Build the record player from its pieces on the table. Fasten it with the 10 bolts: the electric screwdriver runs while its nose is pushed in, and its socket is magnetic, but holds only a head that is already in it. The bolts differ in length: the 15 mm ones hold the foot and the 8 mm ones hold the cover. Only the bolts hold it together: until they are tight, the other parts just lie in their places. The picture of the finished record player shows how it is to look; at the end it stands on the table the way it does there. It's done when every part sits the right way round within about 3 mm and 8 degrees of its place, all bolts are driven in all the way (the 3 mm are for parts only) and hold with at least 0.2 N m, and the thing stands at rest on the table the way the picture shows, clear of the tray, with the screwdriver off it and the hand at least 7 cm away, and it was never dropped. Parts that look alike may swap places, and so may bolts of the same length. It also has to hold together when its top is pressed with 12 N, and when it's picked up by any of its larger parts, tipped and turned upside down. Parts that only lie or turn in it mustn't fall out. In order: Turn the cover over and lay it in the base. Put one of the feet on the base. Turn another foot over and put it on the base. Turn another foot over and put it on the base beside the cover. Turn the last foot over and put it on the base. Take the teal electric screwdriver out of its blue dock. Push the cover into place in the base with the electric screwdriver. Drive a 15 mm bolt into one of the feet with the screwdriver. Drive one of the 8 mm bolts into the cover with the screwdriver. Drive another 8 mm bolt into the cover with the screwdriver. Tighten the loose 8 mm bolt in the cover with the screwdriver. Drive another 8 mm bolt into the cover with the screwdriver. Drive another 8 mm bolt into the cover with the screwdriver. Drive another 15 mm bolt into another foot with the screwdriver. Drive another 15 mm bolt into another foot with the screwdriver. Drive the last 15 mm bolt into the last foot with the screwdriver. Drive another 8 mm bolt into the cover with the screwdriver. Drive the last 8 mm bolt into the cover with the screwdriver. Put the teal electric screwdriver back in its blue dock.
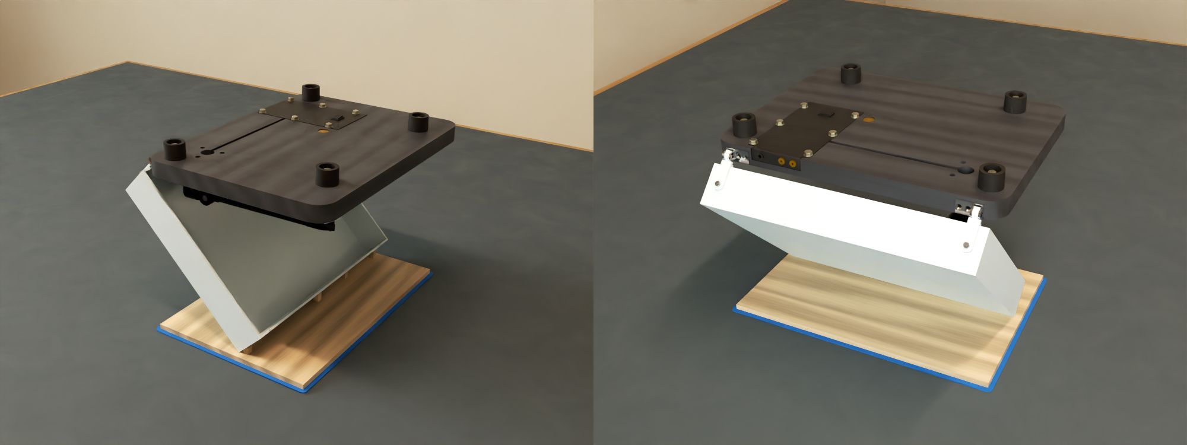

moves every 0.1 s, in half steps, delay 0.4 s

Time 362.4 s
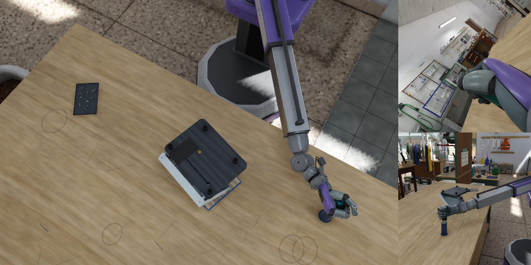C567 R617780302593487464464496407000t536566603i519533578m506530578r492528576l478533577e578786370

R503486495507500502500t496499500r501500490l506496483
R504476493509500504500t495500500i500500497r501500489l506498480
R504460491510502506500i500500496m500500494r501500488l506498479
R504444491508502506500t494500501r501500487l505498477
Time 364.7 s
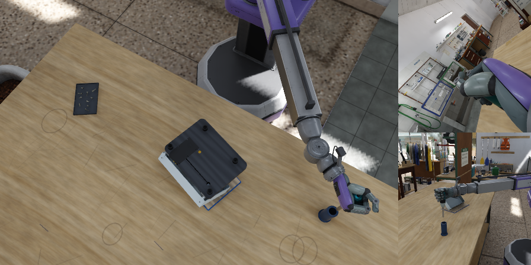C567 R619750299593495463464503407000t538565601i519532574m506529574r492526572l478530573e579755369

Rt496501500i501499495
Rm500501492
Rr501501479
Rr501501478
hold
Rl505498475
hold
Ri500500495
Rl504498475
Rm500501491
Rr501501477
hold
Rr500502476
Rm501501491
hold
hold
hold
hold
Ri500499496r501502476
hold
hold
hold
hold
hold
hold
Rr501502475l505499475
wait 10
Rm500501490
hold
hold
hold
hold
Rr502502474
hold
hold
hold
hold
Ri500500495
Rr501502474
hold
Rt497500500 B503498500
Rm501502490 B512493500
B526485500
B539478500
B546473500
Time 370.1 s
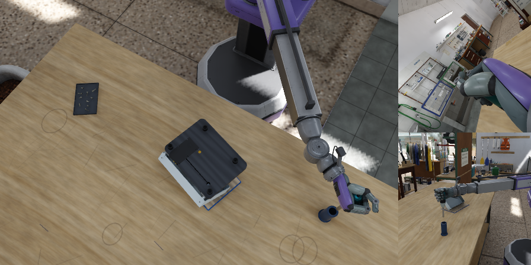C567 R619750299593495463464503407000t538565601i519532573m505529574r492525571l478530573e579755369

B549471499
Ri500499496r500502474 B545473499
B537478500
B524486500
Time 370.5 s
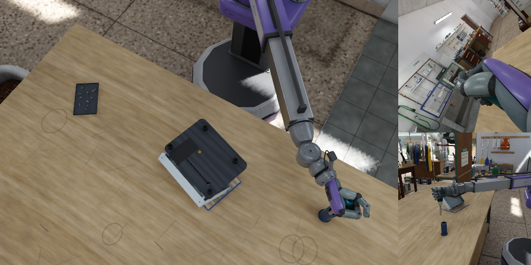C567 R610750294593495463463503407000t538565601i519532573m506529574r492525571l478530573e569755364

hold
hold
Rm500501490
hold
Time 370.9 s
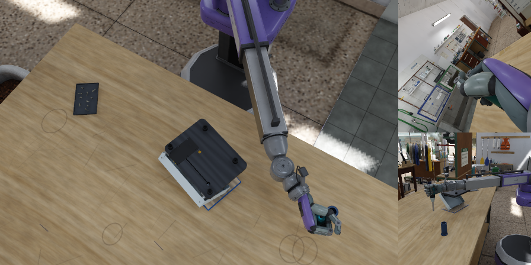C567 R590750284593495463464503407000t538565601i519531573m506529574r492525571l478530573e551755354

hold
hold
Rt497500501r501502474
hold
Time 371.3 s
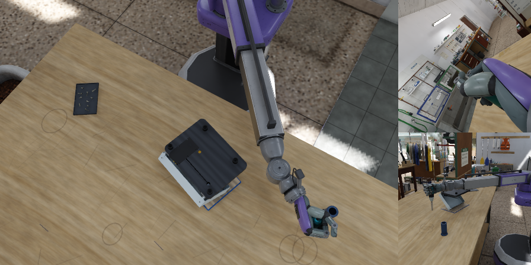C567 R589750283593495463464503407000t538565601i519531573m506529574r492525571l478530573e548755352

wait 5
Rt496501501
Ri501500496
hold
hold
Rt496501500i500500496
hold
Rt496501499
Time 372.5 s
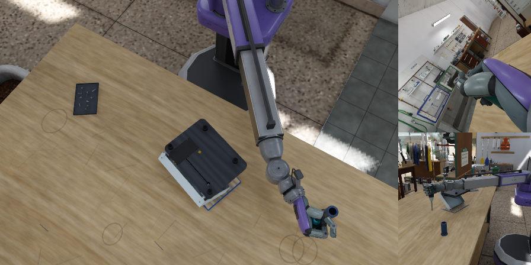C567 R588750282593495463463503407000t538566601i519532573m505529574r492525571l478530573e548755352

hold
hold
Rm501501491r502503474
hold
hold
hold
hold
Ri500499496r501502474
Rt497500501
Rm500501491
hold
Rr500502474
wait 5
R495494505
R487494507
R472490511500502500500
R454488514502504500500
R437484520502506500500
R420480525500506500500i500500497l504498475
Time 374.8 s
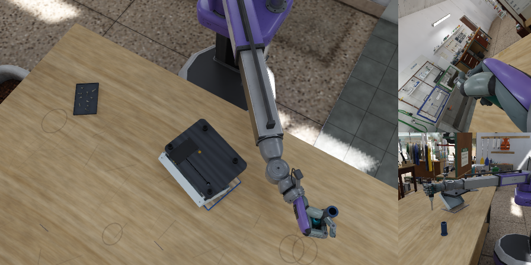C567 R587750283593495463463503407000t538565601i519531573m505529574r492525571l478530573e548755352

R409476532500508500500
R401472534500508500500r501503475
R400470536498508500500
R394466536497510503500
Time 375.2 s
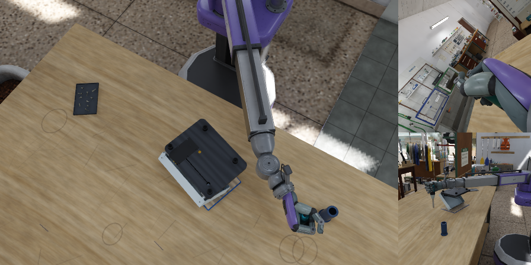C567 R577748285592494460461504408000t538565601i519531573m505529574r492525571l478530573e542753355

R397466535497510505500l505499475
R398464538497510505500
R399466540497510505500
R399468540497512505500
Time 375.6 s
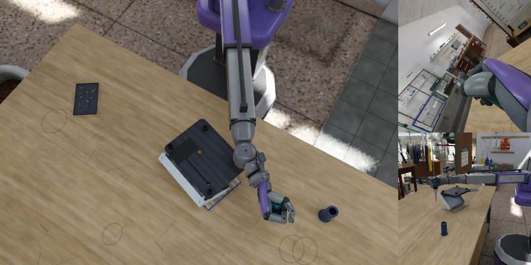C567 R558743292589493455455503411000t538565601i519532574m505529574r492525571l477530573e527750363

R400472538497512505500
R401474542499512502500
R401478548500512502500
R400482554500512500500
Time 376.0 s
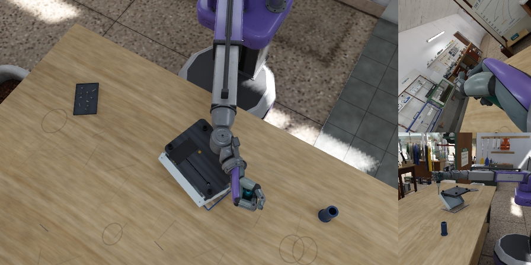C567 R537737299586495449449500414000t538565601i519532574m505529574r492525571l478530573e512745372

R403486556500514500500
R403490558502514500500
R410494558504514499500t496501501l505499475
R409498563504514499500
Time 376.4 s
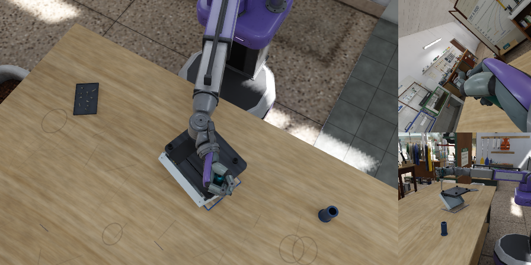C567 R517733307581496442442498419000t538565601i519532574m505529574r492525571l478530573e499741382

R415502563503514497500
R420506560503514497500
R431512553504512499500
R445516543504510499500i500499496
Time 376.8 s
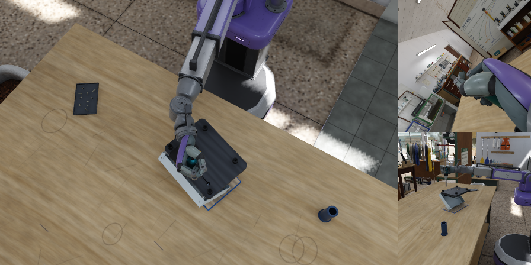C567 R497732318575496434434500425000t538565602i519532574m505529574r492525571l478530573e487740394

R462520530t496501499
R478520520502504500500
R488516511
R495512505
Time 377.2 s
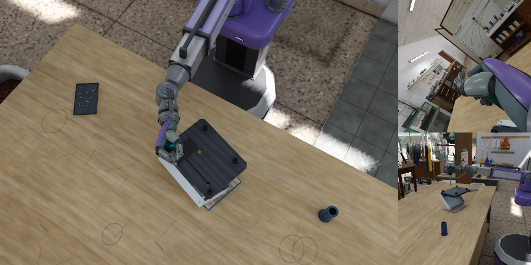C567 R482734329569497428428503431000t538565602i519532573m505529574r492525571l478530573e478741407

R499506502
Ri501499497
hold
hold
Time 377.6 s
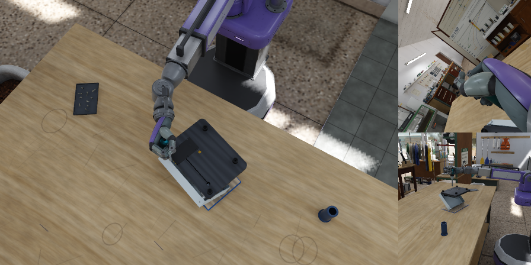C567 R478738332567497426426504433000t538565601i519531573m505529574r492525571l478530573e475744411

Ri500500499
hold
Ri499500500
hold
hold
Ri500500499
Rt497501501
hold
hold
hold
hold
hold
Rt497502499
hold
hold
hold
Rt496501499
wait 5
Rt497501501
hold
hold
Rl504498475
hold
hold
hold
hold
Rt496501500l505499475
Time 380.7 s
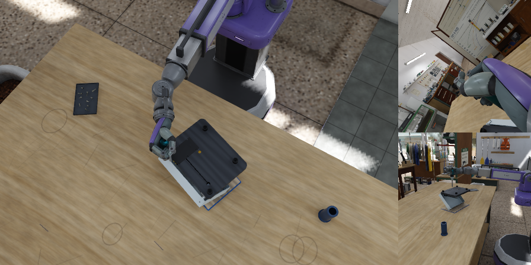C567 R478739332567497426426504433000t538565601i519532574m505529574r492525571l478530573e475745411

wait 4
Rm501500491
R501498504
R501500504
R501502504
R499504502
R499504502
R499502502
R499500504
R501500506m500501492l505499475
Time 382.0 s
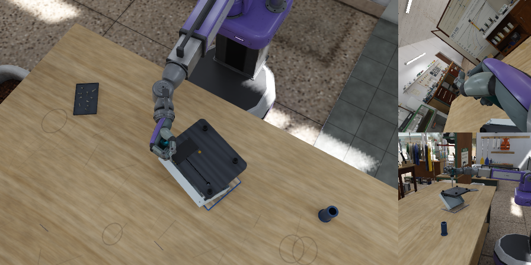C567 R478740332567497426426504433000t538565601i519532574m506529574r492525571l478530573e475745411

R503498505t496501499
R505496505r500502476
R503496505
R501498504502500500500
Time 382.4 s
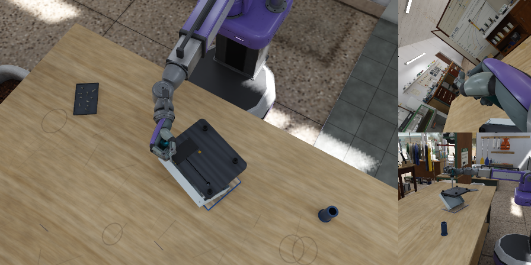C567 R478741332567497426426504433000t538565601i519532574m506529574r492525571l478530573e475746411

R499496504
hold
Rt497501501
R499496502
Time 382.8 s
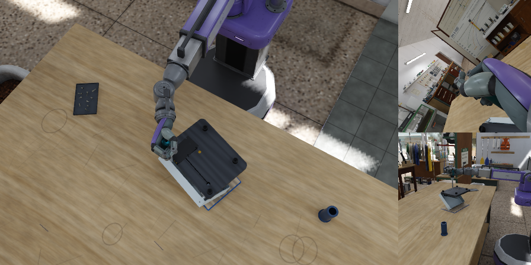C567 R479741333567497426426504433000t537565600i519532574m505529574r492525571l478530573e476746412

R499494502
hold
R499488502
R500480502r501503476
R500476506
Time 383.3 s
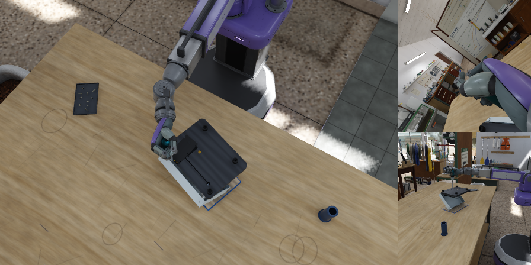C567 R479741333567497426426504433000t538565601i519532574m505529574r492525571l478530573e476746412

R497478513
R492484525
R489490536
R487498536
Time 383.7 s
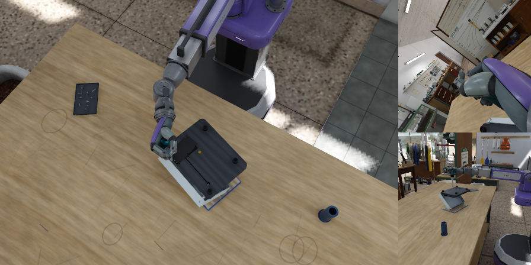C567 R478739333567497426426504433000t538565601i519532574m505529574r492525571l478530573e476745412

R488504532
R491510521
R497516511
R499516504
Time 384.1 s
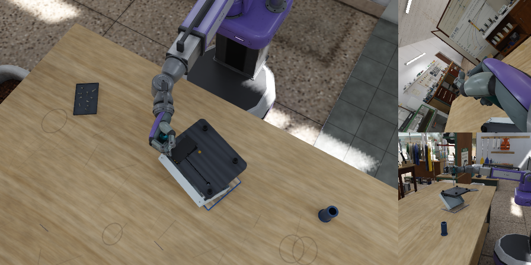C567 R477736336567497426426504433000t538565601i519532574m505529574r492525571l478530573e475742415

R499512502
R499510502
R500510502t497502499
R502502501
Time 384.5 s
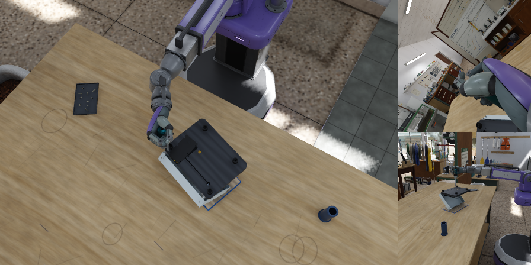C567 R476738341567497426426504433000t538565601i519532574m506529574r492525571l478530573e474744419

R502498501
R504498499
R503498497
hold
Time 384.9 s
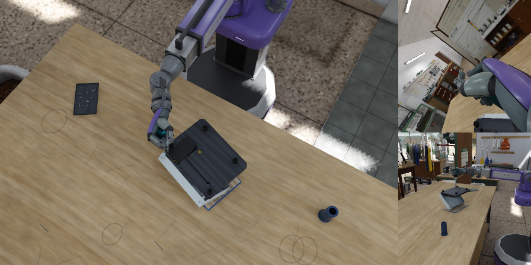C567 R475741341567497426426504433000t538565601i519532574m506529574r492525571l478530573e474746419

hold
Rl504499475
R500496502
Rt496501500
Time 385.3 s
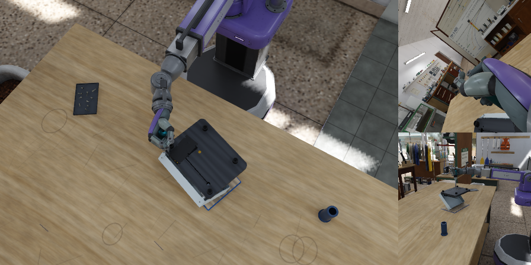C567 R476741340567498426426504433000t538565601i519532574m506529574r492525571l478530573e474746419

R499496502
R499494502
hold
R500486502
R500478502
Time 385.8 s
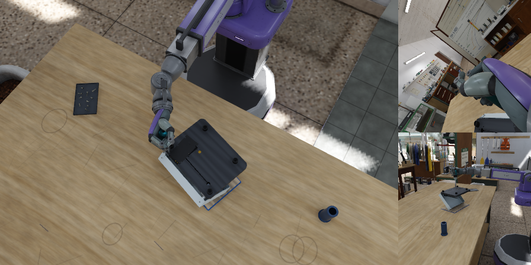C567 R476741340567498426426504433000t538565601i519532574m506529574r492525571l478530573e474746419

R504476507
R510480514
R521486524
R529490532
R534494537m501501493l505499475
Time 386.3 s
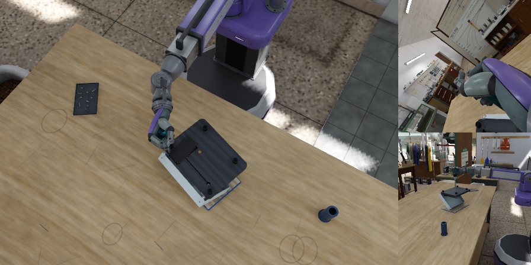C567 R476739340567497426426504433000t538565601i519532574m506529574r492525571l478530573e474745419

R534496537
R531500533r500503476
R526504530
R518510520
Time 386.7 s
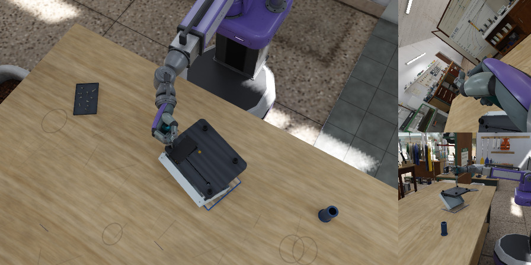C567 R480736344567497426426504433000t538565601i519532574m506529574r492525571l478530573e478743422

R507516511
R499516504m500501493
R497512503
R497506503
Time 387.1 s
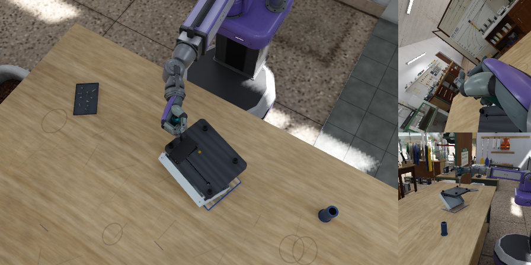C567 R486737350567497426426504433000t538565601i519532574m506529574r492525571l478530573e484743429

R499504502
hold
R502498500
R503498497
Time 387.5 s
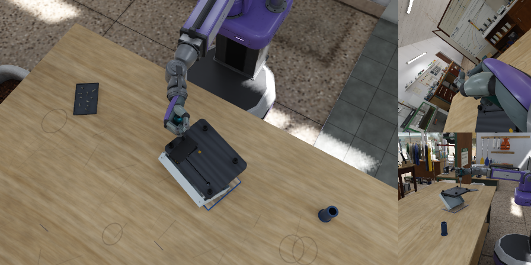C567 R487740351567497426426504433000t538565601i519532574m506529574r492525571l478530573e485746430

R503498497
hold
Rt497502500
hold
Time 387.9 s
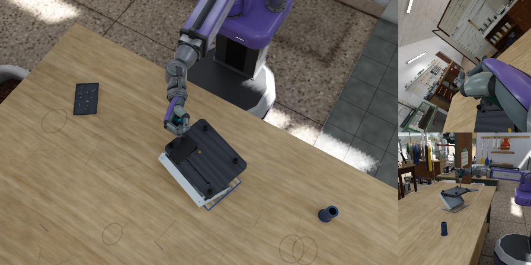C567 R487741351567497426426504433000t538565601i519532574m506529574r492525571l478530573e485746430

hold
Rl504499475
R500496502
hold
Rm500500493
R499492502
R499488502r501503477
R499488502
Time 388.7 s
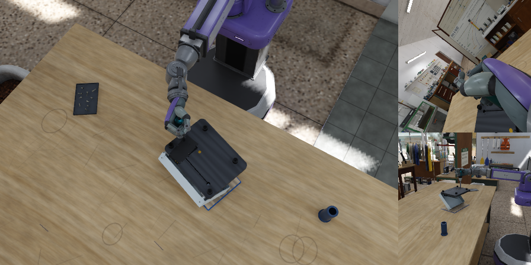C567 R488741350567497426426504433000t538565602i519532574m506529574r492525571l478530573e485746429

hold
hold
hold
Rt496501499
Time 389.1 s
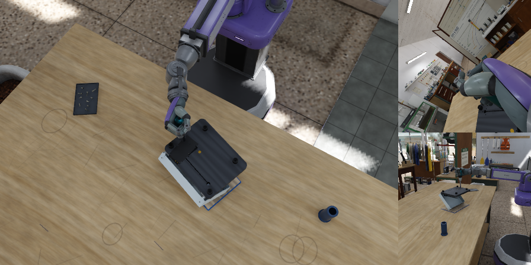C567 R488740350567497426426504433000t538565601i519532574m505529574r492525571l478530573e485746429

hold
hold
hold
Rl505499475
hold
hold
Rr500503477
hold
Rt497501501
hold
hold
hold
hold
hold
hold
hold
hold
Rt496502499l504499475
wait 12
Rr501503477l505499475
hold
hold
Rt497502500
hold
hold
hold
hold
hold
hold
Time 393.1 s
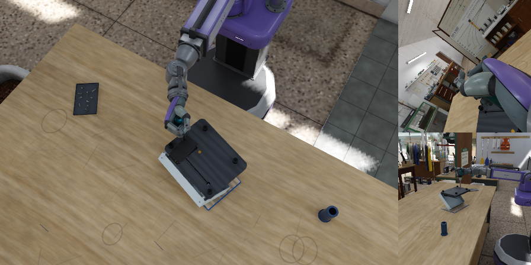C567 R488739350567497426426504433000t538565601i519532574m505529574r492525571l478530573e485745429

Rt497501499
hold
hold
Rl504499475
Rr500503477
hold
Rt496501500
hold
hold
hold
Rm501500494
hold
hold
hold
hold
Rt497501500m500500494
hold
Rl505499475
hold
Rt497501501
hold
hold
Rt497502500
hold
hold
Rt496502499
hold
hold
Rt497502499r501503477
hold
Rl504499475
hold
hold
hold
Rt496502499
hold
hold
Rm500500494
hold
hold
Rt497501500r500503477
hold
hold
hold
Rl505499475
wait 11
Rt496501500
hold
Rl504499475
hold
hold
hold
hold
hold
hold
Rt497501501
hold
hold
hold
Rt497502499
Rl505499475
hold
hold
Rt496502499r501503477
hold
hold
Rt497502499
hold
hold
hold
hold
hold
hold
Rl504499475
hold
hold
hold
Rr500503478
hold
hold
hold
hold
hold
hold
hold
hold
hold
Rl505499475
hold
Rt496501500
hold
hold
hold
hold
hold
hold
Rt497502500
hold
hold
hold
Rl504499475
hold
hold
hold
hold
Rt496502499r501503478
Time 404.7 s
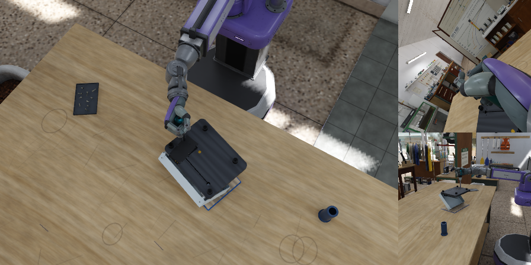C567 R488739350567497426426504433000t537566601i519532574m505529574r492525571l478530573e485745429

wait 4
R499496504500498502500
R500498508500492502500
R501498512500484502500t497501499
R504498517500474502500l505499475
R505498521500468502500
R506498525500466502500
R506498523500468502500t497501500
R503496520499472502500
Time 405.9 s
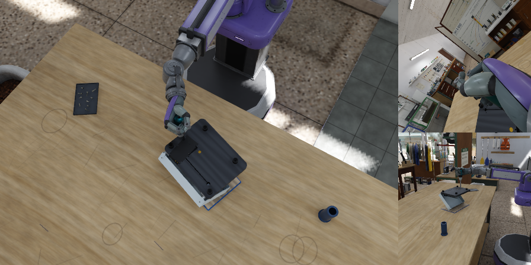C567 R488739352572497431431504428000t537565601i519532574m505529574r492525571l478530573e483745429

R502498516499480502500t497501501
Rm501500494
R499496504500496502500r500503478
R500496502
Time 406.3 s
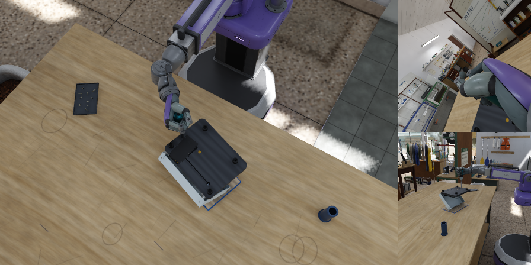C567 R490739356585497448448503415000t538565600i519532574m505529574r492525571l478530573e475745429

Rl504499475
hold
hold
Rm500500494
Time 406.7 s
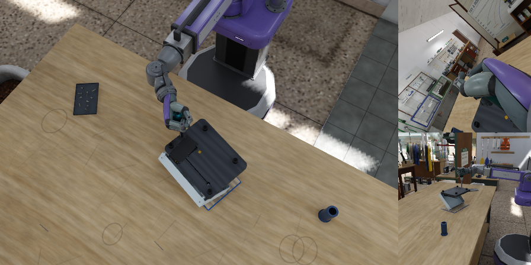C567 R491739358589497454454502411000t538565601i519532574m506529574r492525571l478530573e472746428

hold
hold
hold
hold
Rt497502499
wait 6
R498498500m500500494
R498500500
R498502500
R500502502t496502500
R500502502
R500502502
R502502501
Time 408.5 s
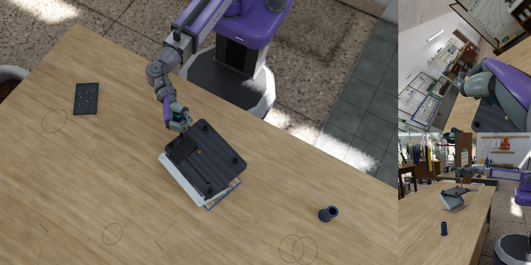C567 R491740357589498454454502411000t538565601i519532574m506529574r492525571l478530572e472746427

R504498501
R504498501
R504498501
R504498501
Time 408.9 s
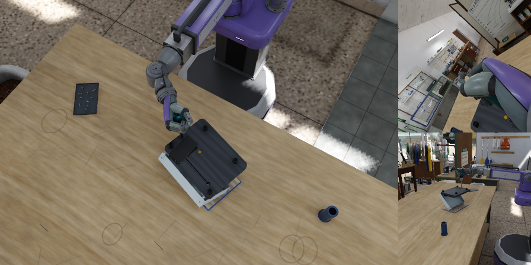C567 R491741357589498454454502411000t537565601i519532574m505529574r492525571l478530572e472747427

R504498499
R504498499
R504498499t497502499
R504498499
